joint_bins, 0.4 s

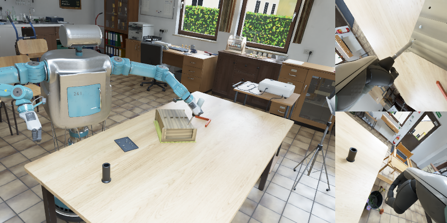R joints 88 85 -83 135 57 -65 57, 430 -329 218, 0 1 -100, 100 0 0, 0, tips 17 40 106, 19 50 107, 7 44 66. L joints 74 71 -72 88 33 -76 -17, 510 622 210, -17 89 -43, -85 9 52, 0, tips 37 -65 102, 19 -34 73, 6 -34 72. Torso joints 291. Base. Camera 1502 -504 841, -70 59 -40, 61 79 10

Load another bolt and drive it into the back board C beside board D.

128 128 128 128 128 128 128 0 128 128 128 128 128 128 128 128 128 126 128 127 129 127 128 131 0 128 128 128 128 128 128 128 128 128 128 128 128 128
